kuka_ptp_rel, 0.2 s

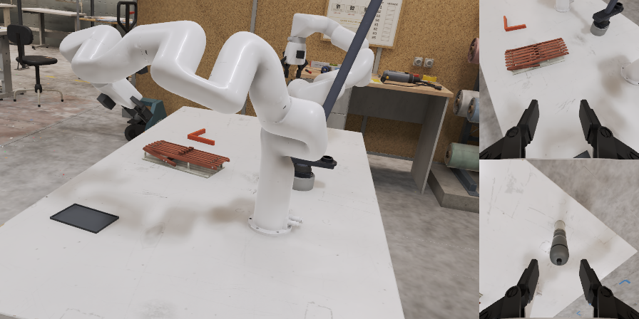R joints 21 -70 -61 116 -58 104 22, 126 -742 273, 1 0 -100, -82 -57 -1, 60. L joints 103 -48 -93 103 -5 90 -105, 480 287 260, -38 -60 -71, -85 53 0, 60. Camera -16 1429 593, 15 -93 -35, -97 -20 10

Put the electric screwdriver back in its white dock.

R: PTP_REL {A1 0.62, A2 1.59, A3 1.33, A4 -2.57, A5 1.49, A6 1.52, A7 -0.55}
